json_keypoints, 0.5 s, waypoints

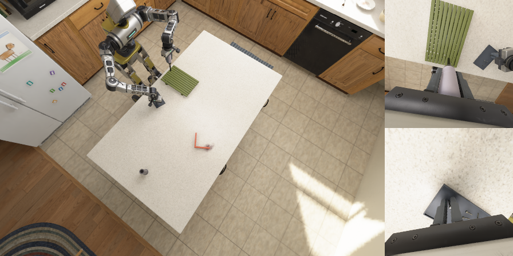R 486 -280 16, 0 0 -100, -91 -40 0, 10. L 459 3 294, -1 0 -100, -6 -100 0, 34. Base. Camera 1066 -690 1364, -13 27 -95, 85 53 4
{"right": {"points": [486.1, -280.5, 135.6, 500.0, -274.4, 15.6, 472.6, -286.5, 15.6]}, "left": {"points": [459.7, 3.4, 413.5, 457.3, -23.6, 293.6, 460.7, 30.1, 293.5]}, "base": [0.0, 0.0, 0.000]}

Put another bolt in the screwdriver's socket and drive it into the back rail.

{"right": {"points": [486.2, -280.1, 135.7, 495.4, -275.9, 15.7, 477.1, -284.0, 15.7]}, "left": {"points": [459.6, 3.5, 414.1, 457.5, -18.5, 294.1, 460.2, 25.2, 294.1]}}
